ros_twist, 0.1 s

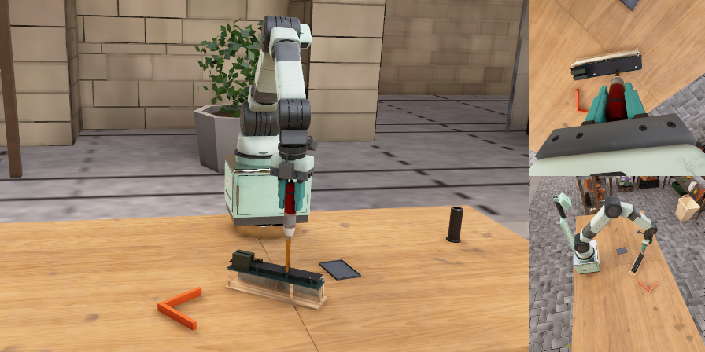R 513 -50 258, -5 3 -100, 58 81 -1, 30. Camera 1820 -398 693, -94 20 -26, 20 98 3

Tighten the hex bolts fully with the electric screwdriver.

twist: {linear: {x: -0.002, y: 0.000, z: -0.009}, angular: {x: 0.00, y: 0.00, z: 0.00}}
gripper: {position: 0.000}
